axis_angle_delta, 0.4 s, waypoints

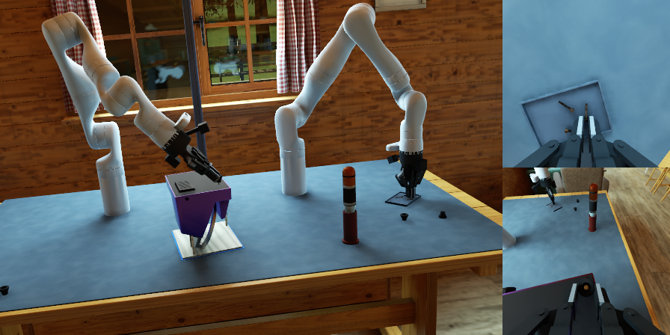R 494 24 234, 0 67 -74, 100 -4 -4, 23. L 261 697 28, 0 0 -100, -43 90 0, 6. Camera 1786 22 599, -96 8 -27, 11 99 -8

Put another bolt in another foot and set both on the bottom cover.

right position: 0.0 2.1 -0.6; rotation: -0.20 -0.96 -0.17 0.1; gripper: 0.0
left gripper: 0.0
